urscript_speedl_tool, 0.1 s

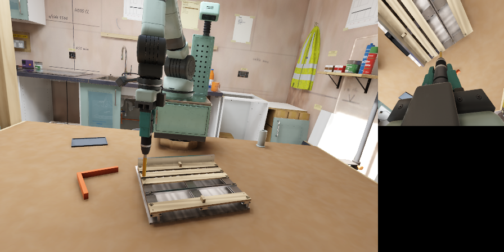R -103 202 613, 0 100 0, -9 0 -100, 31. Camera 1160, 3 27 96, 99 -11 0

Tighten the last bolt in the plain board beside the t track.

speedl(in_tool([0.008, -0.005, -0.001, 0.00, 0.00, 0.00]), a=5)
rq_move(255)
